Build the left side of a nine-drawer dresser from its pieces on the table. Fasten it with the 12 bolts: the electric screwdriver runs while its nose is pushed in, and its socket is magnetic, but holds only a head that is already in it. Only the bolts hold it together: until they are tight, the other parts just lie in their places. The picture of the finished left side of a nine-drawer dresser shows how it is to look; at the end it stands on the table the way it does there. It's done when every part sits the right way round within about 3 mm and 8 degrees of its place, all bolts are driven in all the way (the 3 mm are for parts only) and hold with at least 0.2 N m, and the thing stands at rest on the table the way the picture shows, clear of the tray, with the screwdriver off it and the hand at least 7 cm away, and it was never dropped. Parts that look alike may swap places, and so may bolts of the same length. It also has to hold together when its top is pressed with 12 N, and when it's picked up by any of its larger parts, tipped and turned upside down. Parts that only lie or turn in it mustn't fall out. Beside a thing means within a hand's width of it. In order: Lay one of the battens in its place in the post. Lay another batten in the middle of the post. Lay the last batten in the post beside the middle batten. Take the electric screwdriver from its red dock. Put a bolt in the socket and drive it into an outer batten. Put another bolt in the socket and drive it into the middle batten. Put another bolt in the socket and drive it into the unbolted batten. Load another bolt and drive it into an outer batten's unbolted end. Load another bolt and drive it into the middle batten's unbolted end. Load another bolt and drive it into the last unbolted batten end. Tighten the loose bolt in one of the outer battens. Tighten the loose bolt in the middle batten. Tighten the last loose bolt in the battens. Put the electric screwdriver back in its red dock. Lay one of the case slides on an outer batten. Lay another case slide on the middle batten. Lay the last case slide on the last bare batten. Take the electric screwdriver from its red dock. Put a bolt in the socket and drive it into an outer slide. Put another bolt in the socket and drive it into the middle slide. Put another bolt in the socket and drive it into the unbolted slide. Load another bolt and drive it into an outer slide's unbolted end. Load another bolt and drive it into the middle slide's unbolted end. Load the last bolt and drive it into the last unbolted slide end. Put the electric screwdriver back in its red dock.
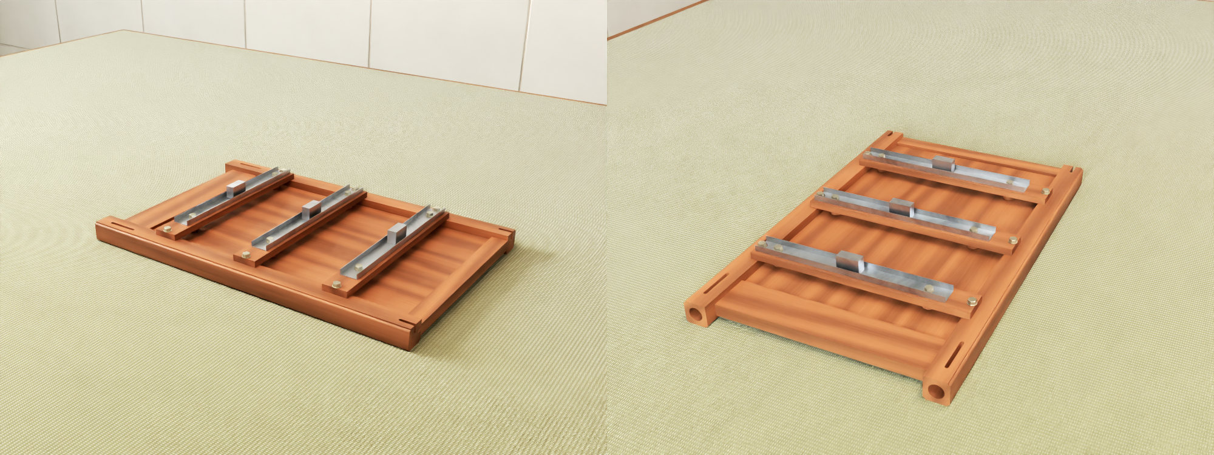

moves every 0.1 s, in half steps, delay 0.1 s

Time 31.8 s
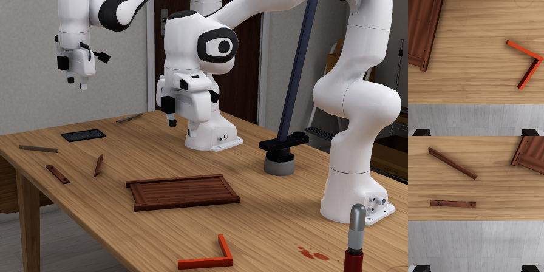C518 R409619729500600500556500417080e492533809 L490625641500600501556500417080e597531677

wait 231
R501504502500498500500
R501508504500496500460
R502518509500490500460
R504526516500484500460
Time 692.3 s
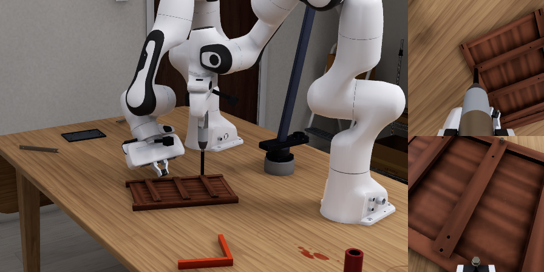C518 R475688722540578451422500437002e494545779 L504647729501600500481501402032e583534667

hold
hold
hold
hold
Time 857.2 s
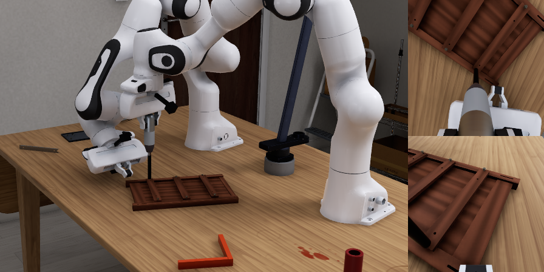C518 R448686717553553434422499437000e477555772 L464647720501600500434500425032e563544680

hold
hold
hold
hold
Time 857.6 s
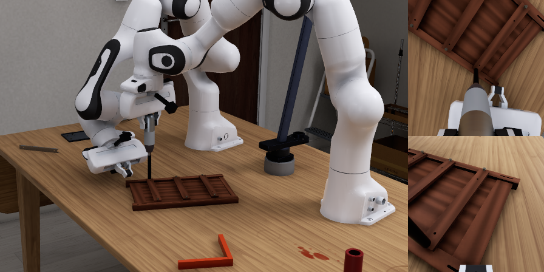C518 R448686717553553434422499437000e477555772 L464647720501600500434500425032e563544680

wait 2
R501502498
R501506498 L501506498
R500510500
R499510502
R500508500 L502506501
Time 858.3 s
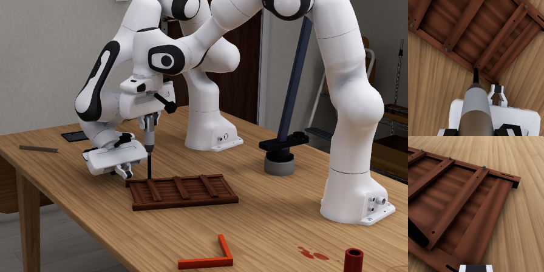C518 R448688717553553434422500437000e476557771 L463647720501600500434501425032e562544680

R500506500 L502504501
R500504500
R500502500 L501504498
L501504498
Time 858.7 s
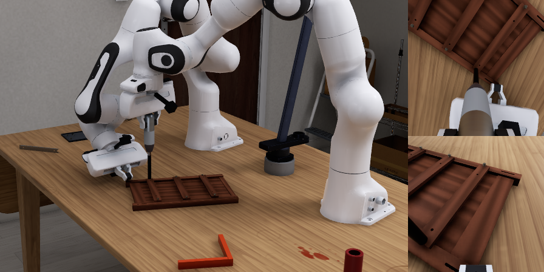C518 R448689717553553434422500437000e476557771 L463647720501600500434500425032e562544680

R500502500 L501502498
R502502501 L500502500
R502502501
R501502498 L500500500
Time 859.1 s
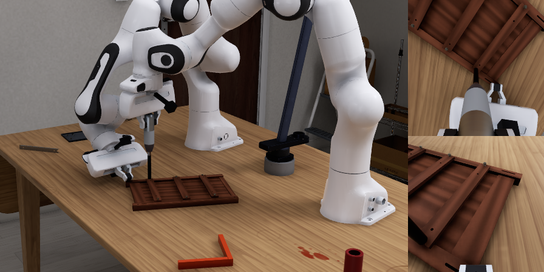C518 R448689717553553434422500437000e476557770 L463647720501600500434501425032e562544680

R501504498 L500500500
hold
L500496500
R502506501 L500492500
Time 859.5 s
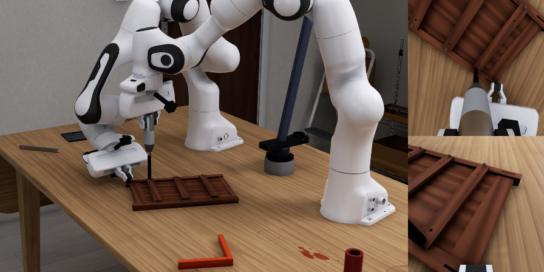C518 R448689716553552434422499437000e476558770 L463647720501600500434501425032e562544680

L500488500
L500482500
R499506502 L500474500
L500474500
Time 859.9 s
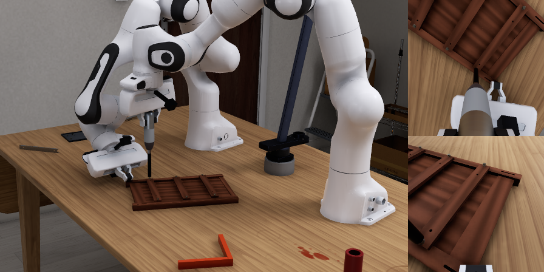C518 R448689716553552434422499437000e476558770 L463644720501600500434501425032e564543680

L500476500
L499480502
L500486500
L499488498500498500500
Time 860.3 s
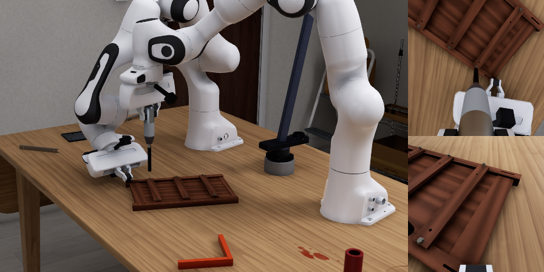C518 R448689716553552434422499437000e475558770 L463640720501600500434501425032e565542680

R502504501 L502484488500494500500
R504500501502500501500 L505474476500492500500
R507490498506500502500 L508468459500486500500
R509478492509500505500 L511468443500480500500
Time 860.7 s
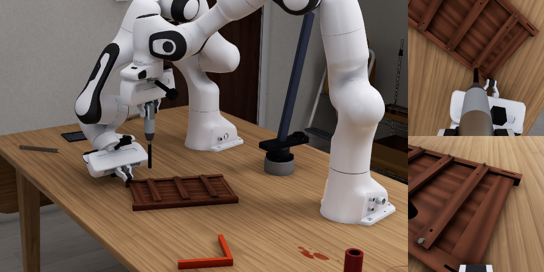C518 R449688716553554435422500437000e476557771 L464636715501600500439500421032e569540679

R513476485510500509500e535476508 L515474423500472500500
R516484482510500509500 L518480413500468500500
R519496479510500507500 L517494407500466500500
R517504478508500507500 L518504411500468500500
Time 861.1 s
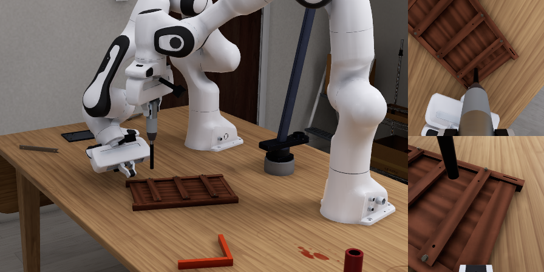C518 R451685713550561439422500437000e483553772 L468632698500600500459501409032e577536676

R516514480 L519516416499470498500
R510518486501500502500 L517520428498474499500
R506514493 L512524445500480500500
R502506494 L506522464500486500500
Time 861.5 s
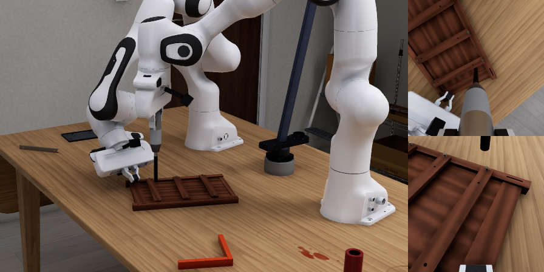C518 R454688710549563440422500437000e484554770 L471636682501600500477501403032e579535674

L504518480
L500510492
R500500500
L500500500500498500500
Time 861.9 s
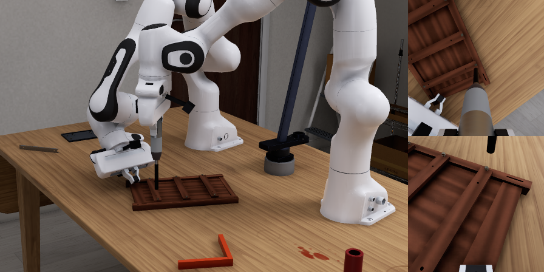C518 R454688709549564440422500437000e484555769 L472639680501600500480500402032e578536673

hold
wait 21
L500500500
L502502501
L504506501
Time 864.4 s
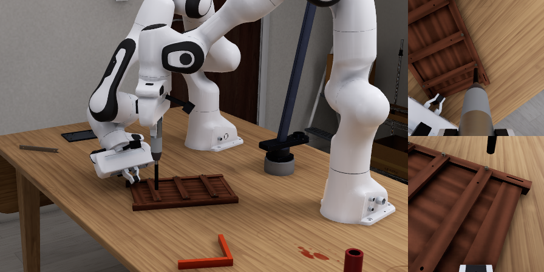C518 R454688709549564440422500437000e484555769 L472639680501600500481500402032e578536673

L504510501
L504512501
L502514501
L502512501
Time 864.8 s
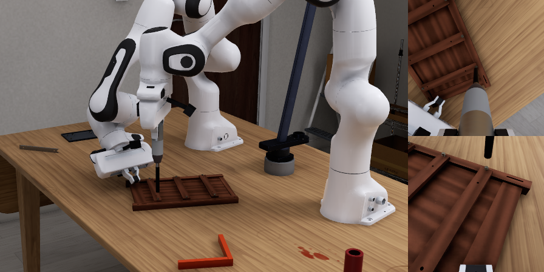C518 R454688709549564440422500437000e484555769 L472642680501600500481500402032e577536673

L502512501
L500508500
L500506500
L500504500
